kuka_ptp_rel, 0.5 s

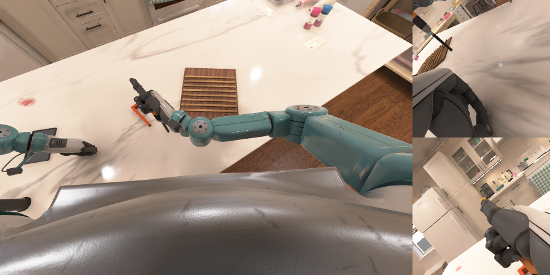R joints 56 13 -92 107 138 37 -9, 376 205 215, -9 99 -7, 99 9 11, 0, tips 55 100 78, 23 40 58, 5 35 57. L joints -8 72 -8 83 119 -68 -105, 319 455 -2, 1 -7 -100, -15 99 -7, 0, tips 18 -42 106, 19 -51 107, 7 -45 63. Torso joints 280. Base. Head -4 68. Camera 136 -4 549, 37 -3 -93, -7 -100 0

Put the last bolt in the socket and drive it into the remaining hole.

R: PTP_REL {A1 -2.87, A2 -0.15, A3 0.44, A4 -2.88, A5 -4.73, A6 -2.29, A7 2.45}
L: PTP_REL {A1 0.12, A2 -0.04, A3 -0.07, A4 -0.07, A5 -0.04, A6 -0.06, A7 0.00}
L: GRIP(0.5)
